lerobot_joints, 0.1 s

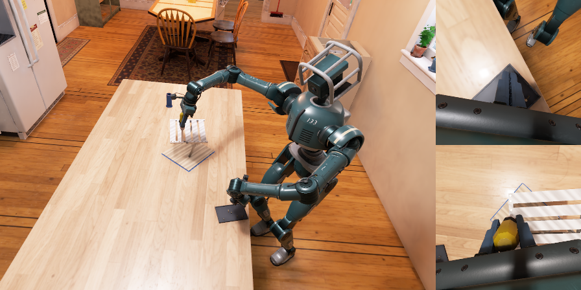R joints 105 55 -100 80 -92 79 -143, 580 -375 268, 29 -6 -96, -20 -98 0, 28. L joints 80 20 -106 71 -67 75 63, 449 70 45, -38 -19 -91, -34 94 -6, 2. Torso joints 387. Base. Camera 1070 781 1180, -41 -65 -64, -88 47 9
{"right_j1.pos": 104.5, "right_j2.pos": 54.7, "right_j3.pos": -100.3, "right_j4.pos": 80.0, "right_j5.pos": -92.2, "right_j6.pos": 79.3, "right_j7.pos": -142.9, "right_grip.pos": 25, "left_j1.pos": 79.9, "left_j2.pos": 20.4, "left_j3.pos": -106.0, "left_j4.pos": 71.1, "left_j5.pos": -67.5, "left_j6.pos": 74.9, "left_j7.pos": 63.4, "left_grip.pos": 2, "t1.pos": 386.7, "forward.pos": 0.0, "left.pos": 0.0, "turn_left.pos": 0.0}

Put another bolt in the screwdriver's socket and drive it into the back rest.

{"right_j1.pos": 104.1, "right_j2.pos": 54.6, "right_j3.pos": -100.5, "right_j4.pos": 79.8, "right_j5.pos": -92.2, "right_j6.pos": 79.0, "right_j7.pos": -142.9, "right_grip.pos": 13, "left_j1.pos": 81.1, "left_j2.pos": 20.7, "left_j3.pos": -103.7, "left_j4.pos": 73.3, "left_j5.pos": -68.9, "left_j6.pos": 74.5, "left_j7.pos": 53.2, "left_grip.pos": 0, "t1.pos": 386.5, "forward.pos": -0.1, "left.pos": -0.2, "turn_left.pos": 0.0}
